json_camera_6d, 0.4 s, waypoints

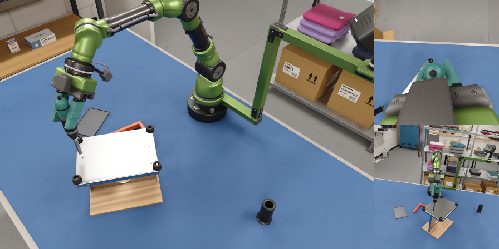R -306 -11 772, -34 92 21, -85 -40 35, 36. Camera 913, 1 -69 -72
{"arm": {"position": [-0.306, -0.011, 0.772], "rotation": [-0.404, 0.054, -0.913, -0.848, -0.397, 0.352], "gripper": 0.036}}

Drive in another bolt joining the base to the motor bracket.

{"arm": {"position": [-0.306, -0.013, 0.777], "rotation": [-0.405, 0.058, -0.912, -0.849, -0.393, 0.353], "gripper": 0.000}}
